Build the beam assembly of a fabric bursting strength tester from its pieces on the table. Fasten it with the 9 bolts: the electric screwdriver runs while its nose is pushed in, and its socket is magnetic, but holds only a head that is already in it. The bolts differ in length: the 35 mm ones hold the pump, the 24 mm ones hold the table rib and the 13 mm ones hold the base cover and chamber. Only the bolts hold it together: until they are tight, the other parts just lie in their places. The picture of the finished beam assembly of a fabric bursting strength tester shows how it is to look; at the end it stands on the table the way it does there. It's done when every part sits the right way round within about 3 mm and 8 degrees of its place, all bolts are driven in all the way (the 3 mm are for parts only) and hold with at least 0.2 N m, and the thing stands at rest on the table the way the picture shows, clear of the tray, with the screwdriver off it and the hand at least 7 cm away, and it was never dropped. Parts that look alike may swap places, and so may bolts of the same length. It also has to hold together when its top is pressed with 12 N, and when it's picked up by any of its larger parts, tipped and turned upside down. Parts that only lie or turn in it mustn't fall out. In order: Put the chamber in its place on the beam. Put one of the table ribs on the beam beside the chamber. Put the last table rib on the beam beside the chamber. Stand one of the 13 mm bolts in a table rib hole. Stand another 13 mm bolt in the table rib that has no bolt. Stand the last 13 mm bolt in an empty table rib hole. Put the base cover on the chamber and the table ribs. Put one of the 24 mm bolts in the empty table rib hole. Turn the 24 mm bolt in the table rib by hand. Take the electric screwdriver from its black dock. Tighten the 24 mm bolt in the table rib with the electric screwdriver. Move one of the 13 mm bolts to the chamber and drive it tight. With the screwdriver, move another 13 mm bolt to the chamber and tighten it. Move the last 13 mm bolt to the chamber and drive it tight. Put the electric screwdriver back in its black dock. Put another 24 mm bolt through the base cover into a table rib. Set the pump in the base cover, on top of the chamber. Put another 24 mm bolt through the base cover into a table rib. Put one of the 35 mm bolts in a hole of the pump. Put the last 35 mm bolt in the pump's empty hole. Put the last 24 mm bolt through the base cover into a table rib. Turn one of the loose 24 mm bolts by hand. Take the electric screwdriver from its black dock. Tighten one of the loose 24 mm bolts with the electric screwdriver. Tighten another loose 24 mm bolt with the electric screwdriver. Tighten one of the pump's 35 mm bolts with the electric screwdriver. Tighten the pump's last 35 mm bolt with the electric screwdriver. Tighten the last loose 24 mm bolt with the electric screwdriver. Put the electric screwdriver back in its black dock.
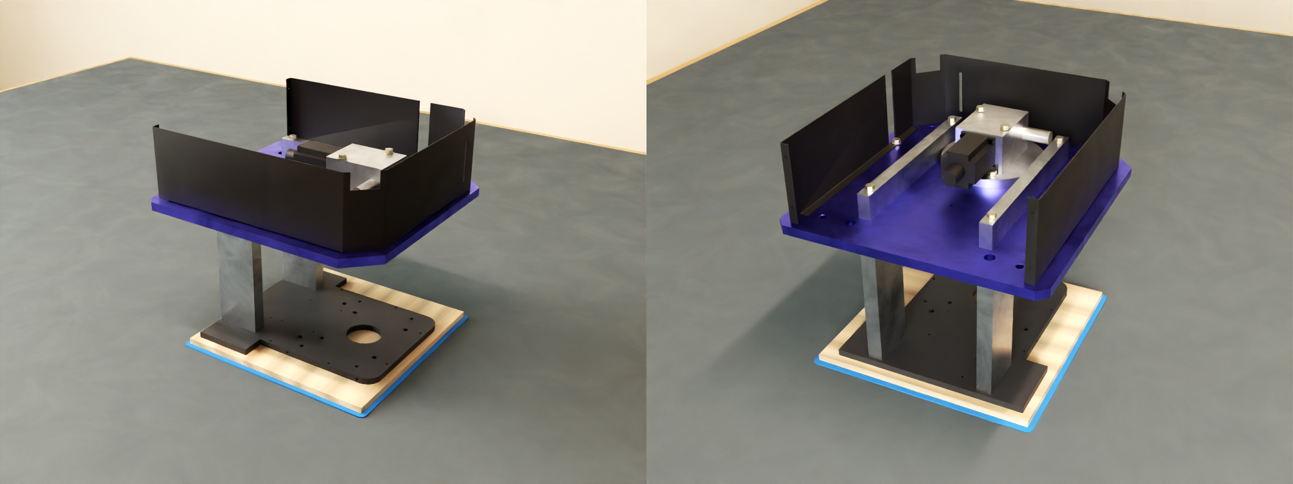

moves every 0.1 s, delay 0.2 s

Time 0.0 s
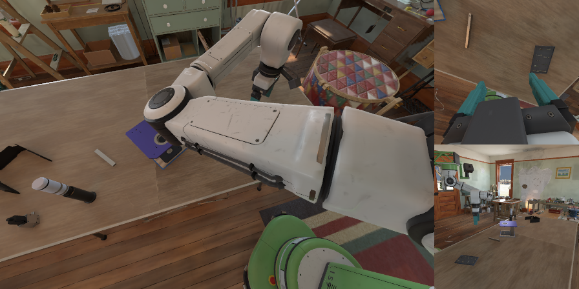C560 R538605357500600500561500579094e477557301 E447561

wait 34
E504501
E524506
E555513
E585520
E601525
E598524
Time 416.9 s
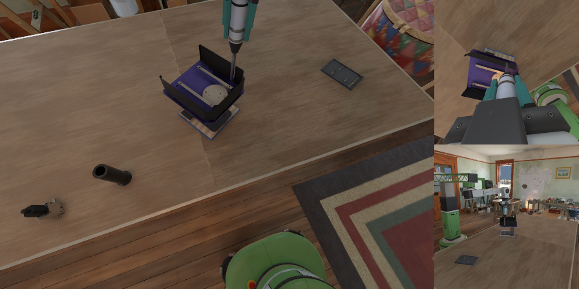C568 R509557343500600500598500480036e589507312 E480568

hold
R501503500
hold
hold
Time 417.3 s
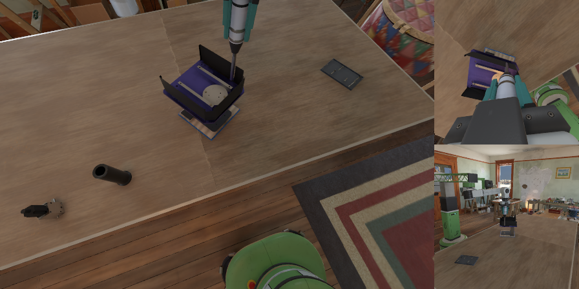C568 R509557343499600500598500480036e590507312 E480568

hold
hold
R500503499
hold
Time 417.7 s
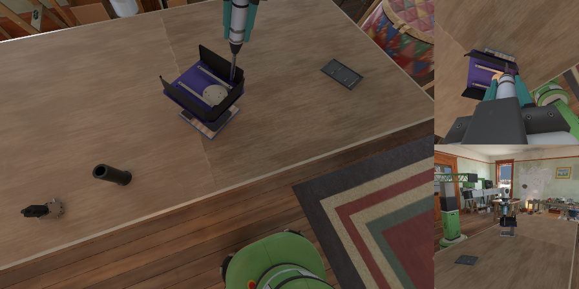C568 R509557343499600500598501480036e590507312 E480568

R501502500
R501502500
hold
hold
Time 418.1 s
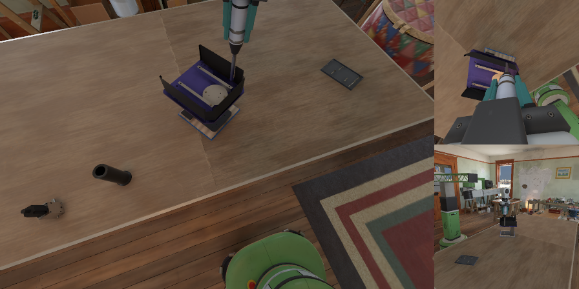C568 R509557343499600500598501480036e590508312 E480568

R500502499
hold
R500503500
hold
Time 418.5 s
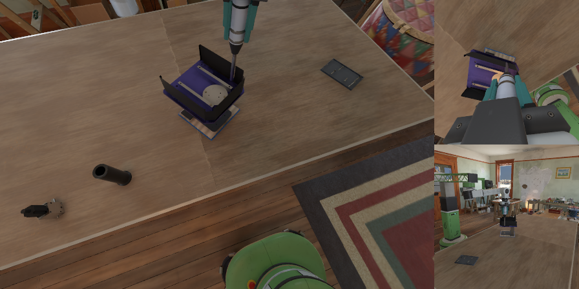C568 R509557343499600500598501480036e590507312 E480568

hold
hold
R500503500
hold
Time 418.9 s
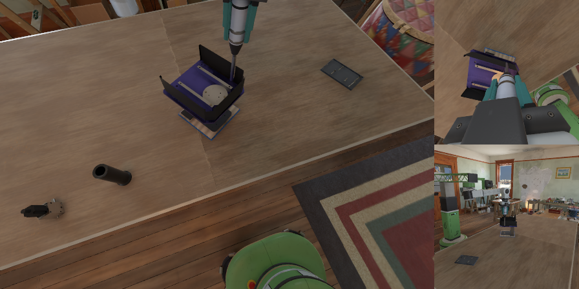C568 R509558343499600500598501480036e590508312 E480568

hold
R500502500
hold
hold
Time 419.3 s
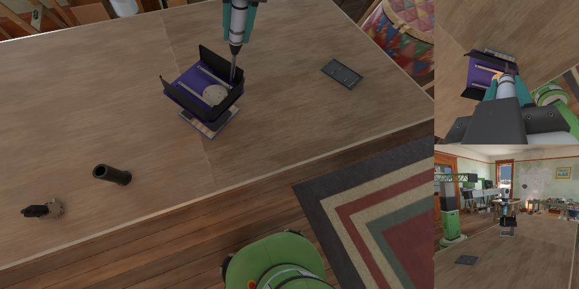C568 R509558343500600500598500480036e590508312 E480568

hold
hold
hold
hold
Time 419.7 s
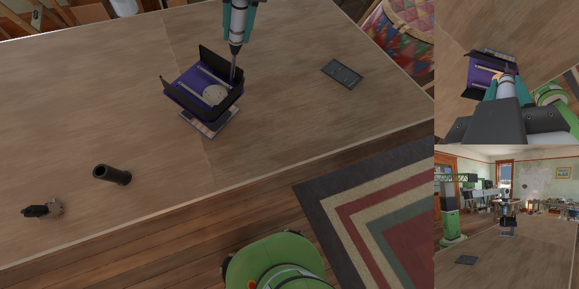C568 R509558343500600500598500480036e589508312 E480568

hold
hold
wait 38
R500502500
R500497500
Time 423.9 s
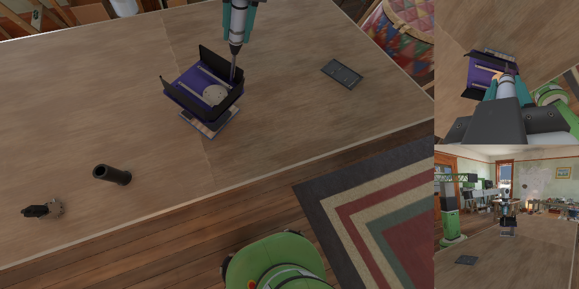C568 R509558343500600500598500480036e589508312 E480568

R500490500
R500479500
R499465499e497478498
R493459494
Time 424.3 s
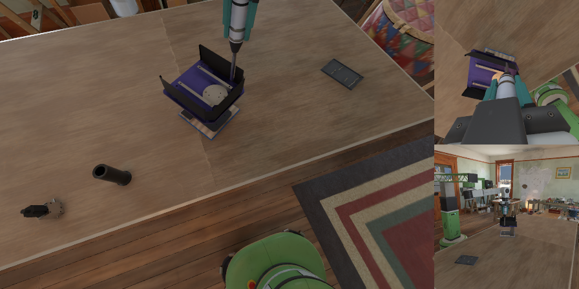C568 R509554343500600500598500480036e589505312 E480568

R485461487
R474474478
R464488470e475486505
R458498466
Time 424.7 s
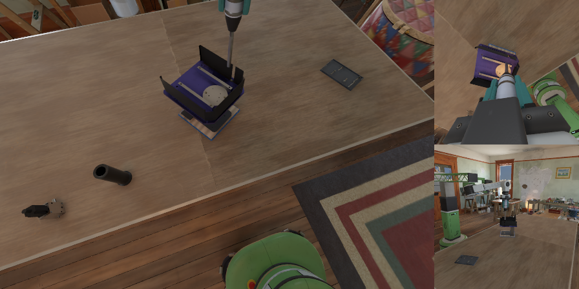C568 R501539336500600500598500480036e584497312 E480568

R458501464
R458502465
R459502466e463493505
R460504466
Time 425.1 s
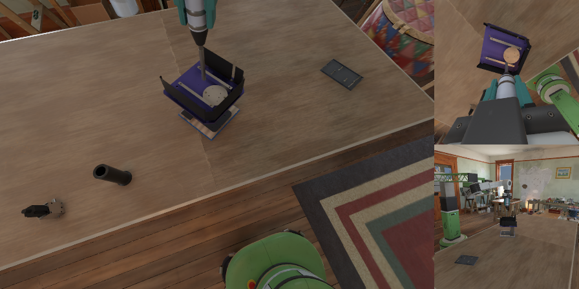C568 R485540323500600500598500480036e570494315 E480568

R462505466
R461507466
R459508466501500500500e456497499
R459507467
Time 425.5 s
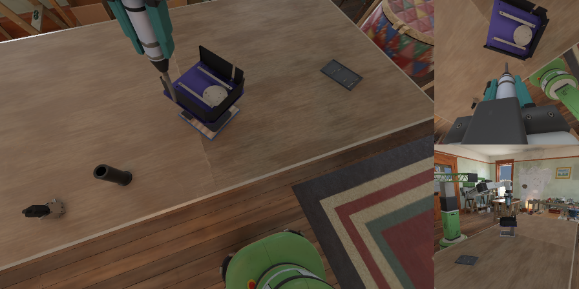C568 R466544307500600500598500480036e553493316 E480568

R460505467
R460505468
R458506467e453501489
R459507466
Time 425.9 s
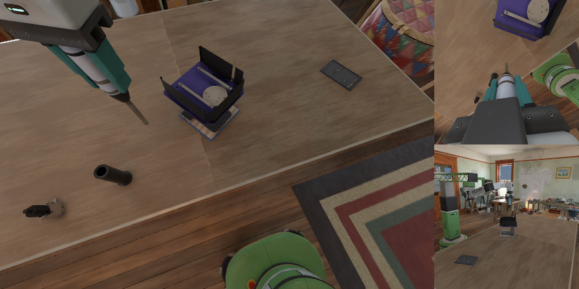C568 R450547294500600501598500480036e534493314 E480568

R460508466
R461510467500499500500e456505482
R461510468
R469513474
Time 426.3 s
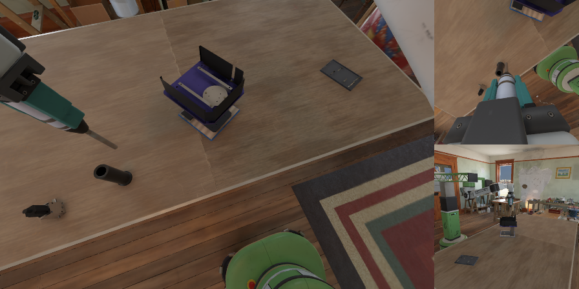C568 R431551278501600501598499481036e514494308 E480568

R480517482
R490515491
R496510496
R500507499
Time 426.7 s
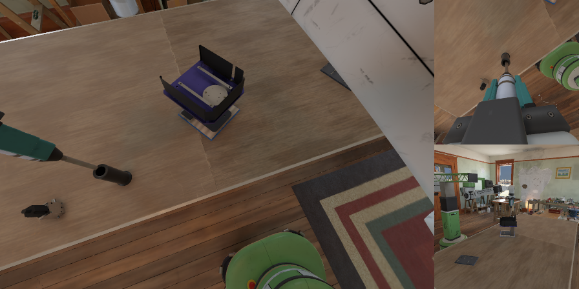C568 R423557272501600501598500481036e503498303 E480568

R501505501e501500501
hold
hold
hold
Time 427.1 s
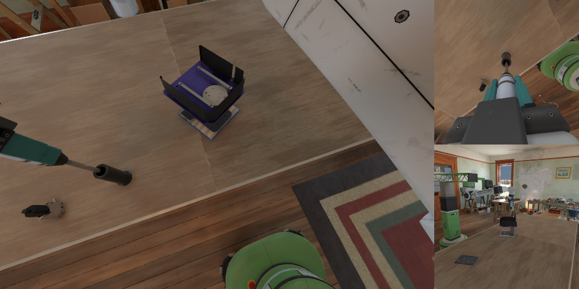C568 R423560272501600501598500481036e503499303 E480568

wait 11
R500500499
R500503499
R500507500
R501510500
R501514499
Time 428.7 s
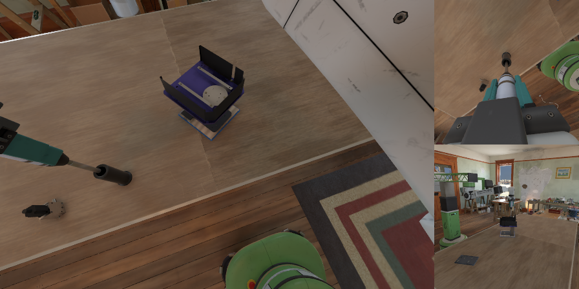C568 R423561272501600501598500481036e503501303 E480568

R500520499
R500526500
R500529500e498514501
R500530499
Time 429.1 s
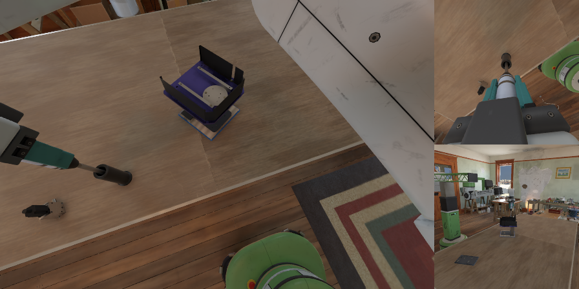C568 R423571272501600501598500481036e502506304 E480568

R500528499
R502525500
R502518500
R501512501e500504500
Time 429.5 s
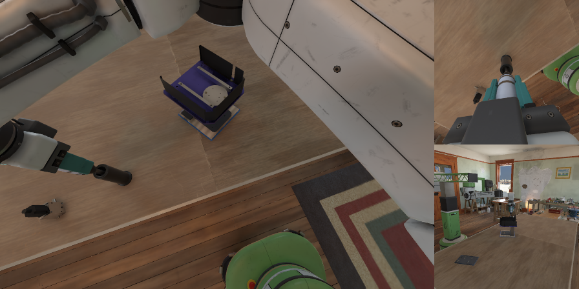C568 R423582271501600501598499481036e501513304 E480568

R501507501
R500504500
R500502500
hold
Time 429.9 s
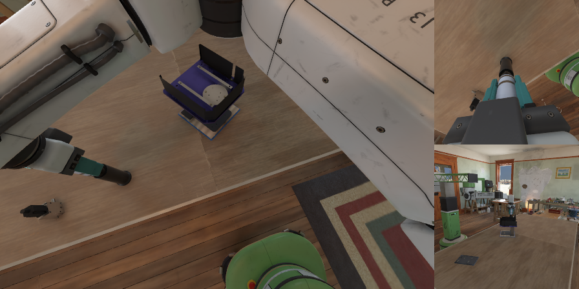C568 R423586272500600501598500481036e502514304 E480568

R501500500
hold
hold
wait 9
R501500500500500499528
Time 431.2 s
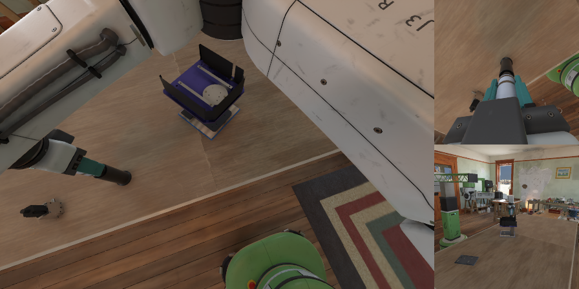C568 R423587272500600501598500481036e502514304 E480568

hold
hold
hold
hold
hold
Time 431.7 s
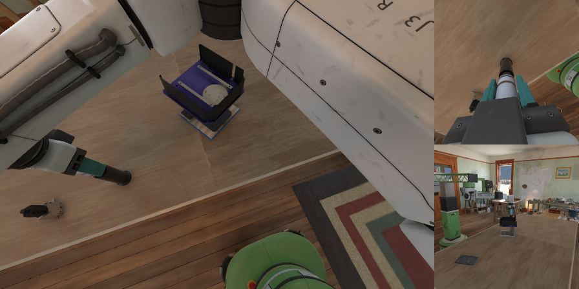C568 R423587272501600501598499481055e501514304 E480568

hold
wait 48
R500498500
R500495500
R499488500
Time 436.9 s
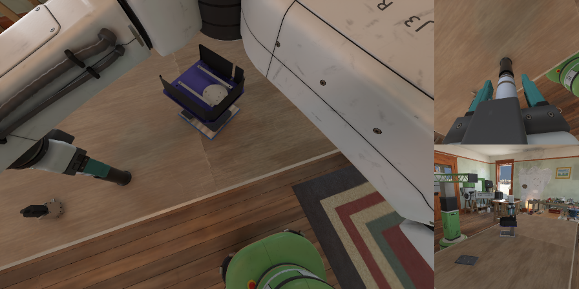C568 R423587272501600501598499481064e501514304 E480568

R500479500
R499470500
R498463500e501477498
R498461500
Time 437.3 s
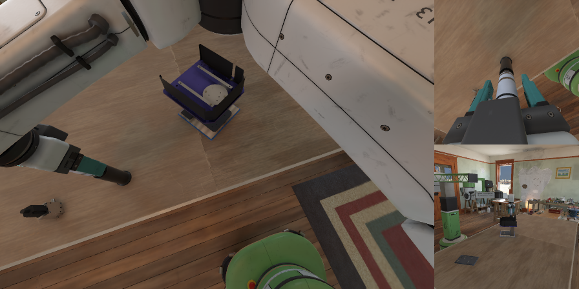C568 R423580272501600501598499481064e502510304 E480568

R501464500
R503473500
R502481500
R501489499
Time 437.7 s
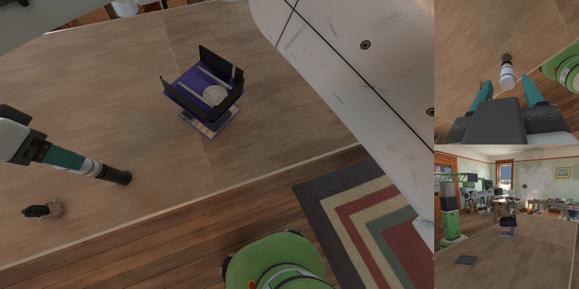C568 R423566272501600501598499481064e503502303 E480568

R500495499
hold
hold
hold
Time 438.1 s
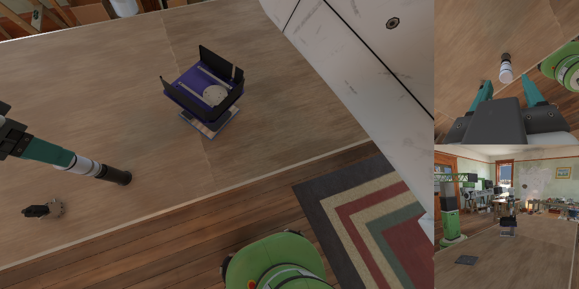C568 R423562272501600501598499481064e503501303 E480568

hold
B501495500
B505485500
B509474501
B512463501
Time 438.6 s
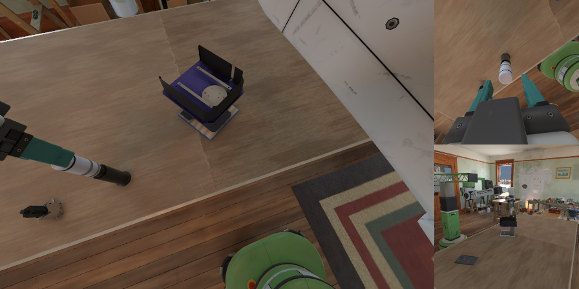C568 R423562272501600501598499481064e503501303 E480568

R501499500 B514454501
B516447501
B518443501
B518442501
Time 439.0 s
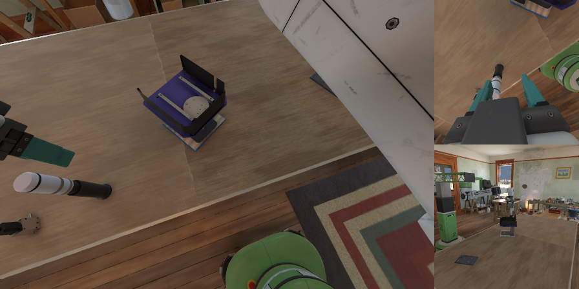C568 R423562272501600501598499481064e503501303 E480568

B518443501
B517447501
B515453501
B512462501
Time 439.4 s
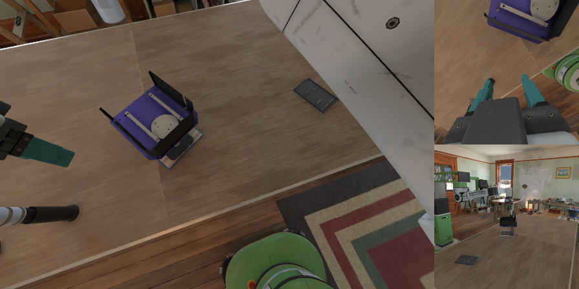C568 R423562272501600501598499481064e503501303 E480568

B508473501
B504485500
hold
hold
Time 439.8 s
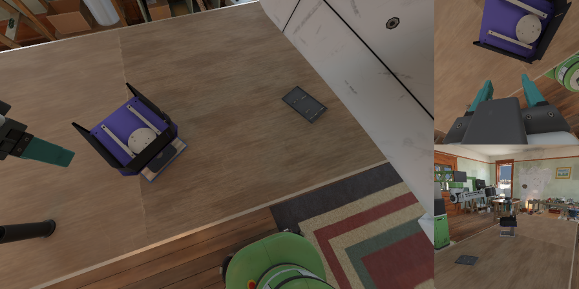C568 R423562272501600501598499481064e503501303 E480568

hold
hold
hold
hold
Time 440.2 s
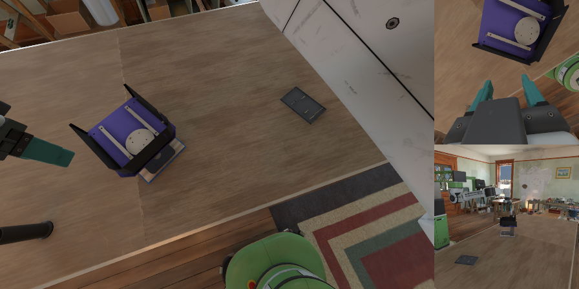C568 R423562272501600501598499481064e503501303 E480568

hold
hold
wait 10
R501497500500500500460
R504492502500500500460
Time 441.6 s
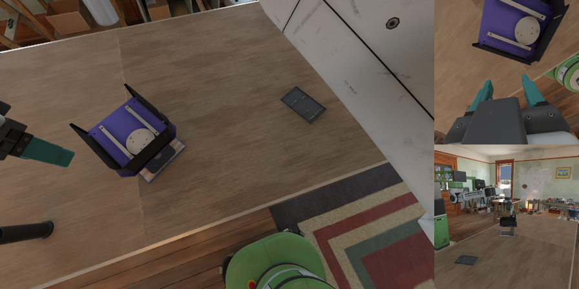C568 R423562272501600501598499481064e503501303 E480568

R512490506500501501460
R524491511499501502500
R535496516498502503500
R543503521496505504460e553502525
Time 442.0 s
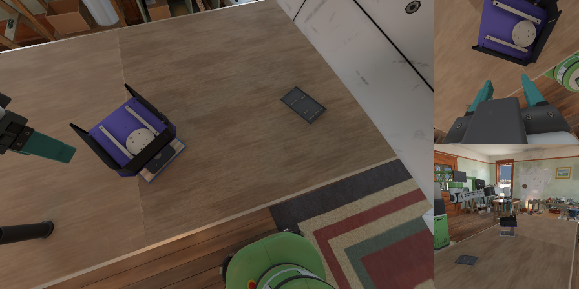C568 R431558275499600500598501480050e509499307 E480568

R547508523495506505466
R548511523494507506500
R547514522493507507500e568518516
R546516521493507507500
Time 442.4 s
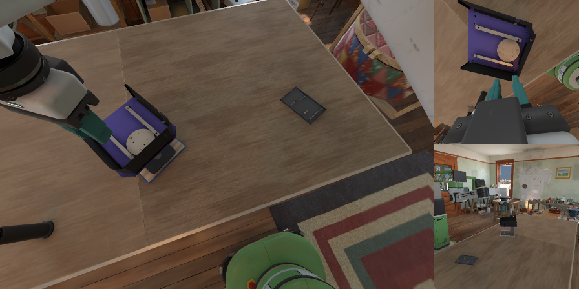C568 R448562284491599494596507472018e534503317 E480568

R545517521493507506500
R544517522493507506500
R543518522493507506500e566524494
R543517521493507506500
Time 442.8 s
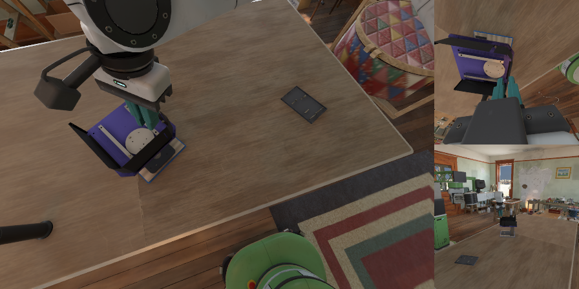C568 R470569294479596485590513459011e563512319 E480568

R542517521493507506500
R543518522493507506500
R545518523492507506500e557523473
R547517521492507506500
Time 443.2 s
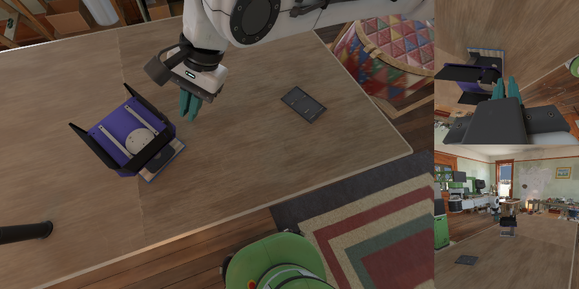C568 R486576303469593478585517450011e590524312 E480568

R547516519492506505500
R546516519492506505500
R545514521491506505500
R545514521491506505500
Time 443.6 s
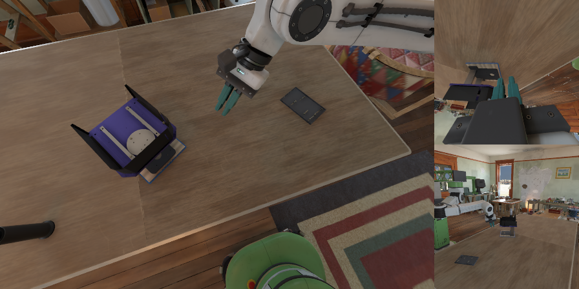C568 R506584312458586471578517440011e611534298 E480568

R544515521491506505500e523513475
R544516524491506504500
R543517525491506504500
R543517524491505504500
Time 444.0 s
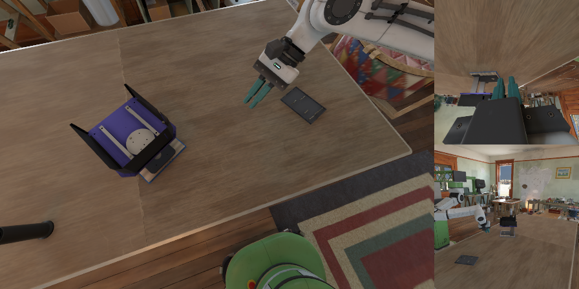C568 R525590321449578464571514431011e621540287 E480568

R544516523491505504500
R544515522490505504500
R545516522490505504500e498507499
R546518522491505504500
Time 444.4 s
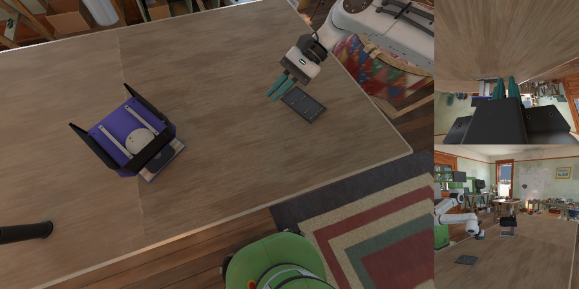C568 R544597331441569458564508424011e623546283 E480568

R545519521491504504500
R543521519492503503500
R537522516495502502500e483504515
R528522513497501500500
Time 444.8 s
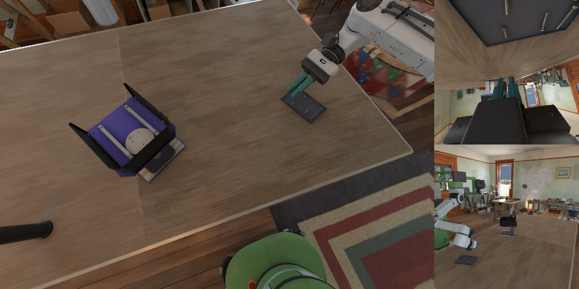C568 R563605340434559453559502419011e619549286 E480568

R518520509
R508516505
R503510502
R500507501
